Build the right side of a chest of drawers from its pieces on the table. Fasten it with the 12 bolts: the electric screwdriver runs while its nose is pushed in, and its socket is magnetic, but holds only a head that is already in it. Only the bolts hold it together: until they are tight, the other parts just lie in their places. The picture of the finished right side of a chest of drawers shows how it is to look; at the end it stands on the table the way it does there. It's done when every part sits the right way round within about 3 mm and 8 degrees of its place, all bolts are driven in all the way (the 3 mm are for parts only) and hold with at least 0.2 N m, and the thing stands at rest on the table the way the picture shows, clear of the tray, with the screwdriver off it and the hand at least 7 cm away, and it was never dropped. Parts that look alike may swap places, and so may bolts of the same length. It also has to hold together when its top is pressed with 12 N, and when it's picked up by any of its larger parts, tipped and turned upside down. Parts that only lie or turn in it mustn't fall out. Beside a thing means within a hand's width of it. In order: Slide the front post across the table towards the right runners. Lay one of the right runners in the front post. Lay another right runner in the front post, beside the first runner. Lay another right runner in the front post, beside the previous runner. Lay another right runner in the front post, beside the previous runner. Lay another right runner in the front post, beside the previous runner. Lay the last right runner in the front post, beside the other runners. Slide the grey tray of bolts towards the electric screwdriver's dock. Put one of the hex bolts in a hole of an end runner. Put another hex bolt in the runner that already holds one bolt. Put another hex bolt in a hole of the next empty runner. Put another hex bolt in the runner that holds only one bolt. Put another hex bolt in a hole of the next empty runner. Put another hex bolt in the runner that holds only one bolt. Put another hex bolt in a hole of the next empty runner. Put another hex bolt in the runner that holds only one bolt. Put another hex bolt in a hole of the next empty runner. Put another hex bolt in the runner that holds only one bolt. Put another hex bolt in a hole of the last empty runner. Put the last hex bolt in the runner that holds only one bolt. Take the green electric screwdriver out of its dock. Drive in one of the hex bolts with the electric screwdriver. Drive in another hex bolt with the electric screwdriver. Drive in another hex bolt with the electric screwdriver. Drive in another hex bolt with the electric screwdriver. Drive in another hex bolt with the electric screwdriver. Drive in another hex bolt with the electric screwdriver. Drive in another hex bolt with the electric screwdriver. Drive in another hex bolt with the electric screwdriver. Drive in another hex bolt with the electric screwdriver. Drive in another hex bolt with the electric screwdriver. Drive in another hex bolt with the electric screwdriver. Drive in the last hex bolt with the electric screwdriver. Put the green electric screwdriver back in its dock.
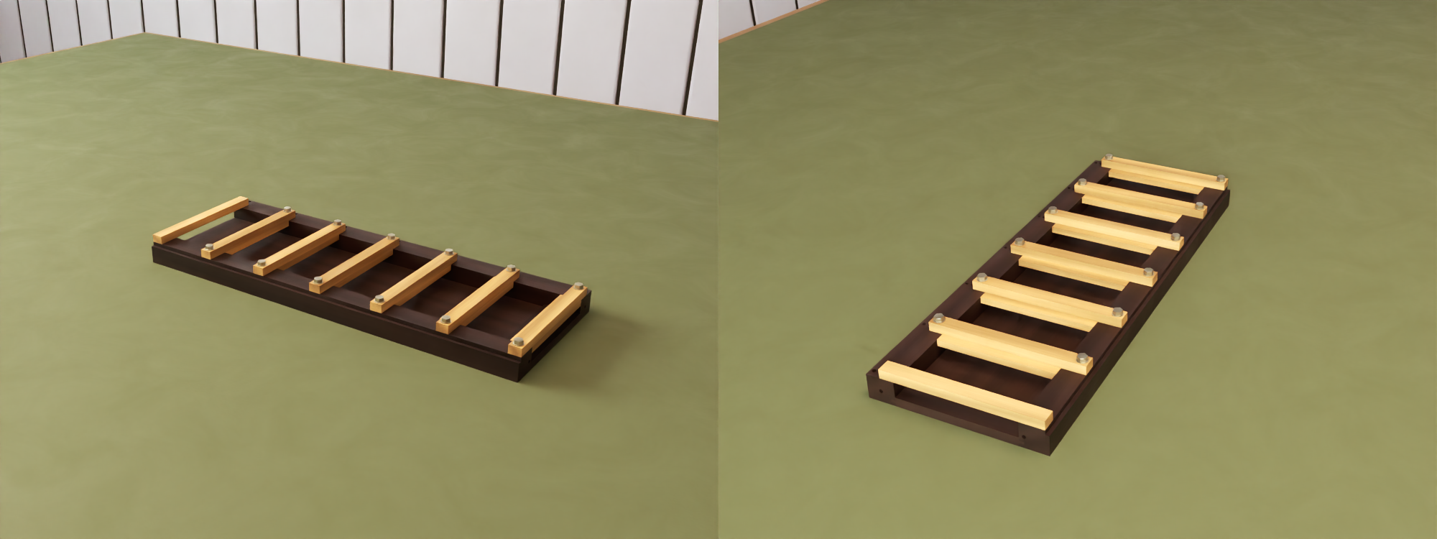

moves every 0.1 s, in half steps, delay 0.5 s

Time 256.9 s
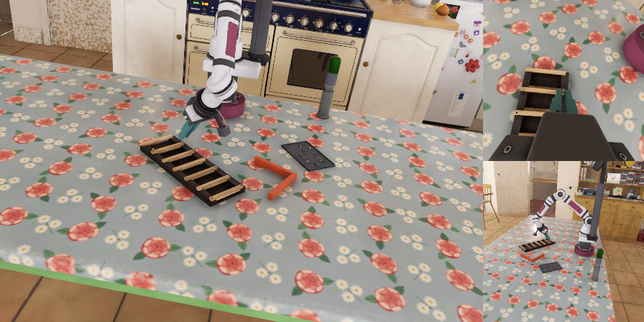C531 R478649527464582544575497566006

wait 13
R501504498498500499500
R501506498
R503508499
R503508499
R500506500
